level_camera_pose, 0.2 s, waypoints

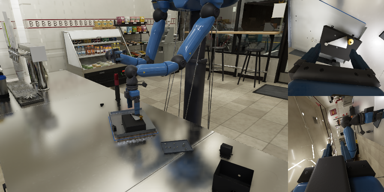R -156 190 1262, 46 -11 -88, 12 99 -6, 31. L -75 469 1049, 0 100 0, 45 0 -89, 94. Base. Camera 597, -1 35 94, 100 3 0
R461548566546489412512599494031 L481617512500600500545500411094 B500500500

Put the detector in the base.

R457555569541504409520597514060 L481615512501600500545500411094
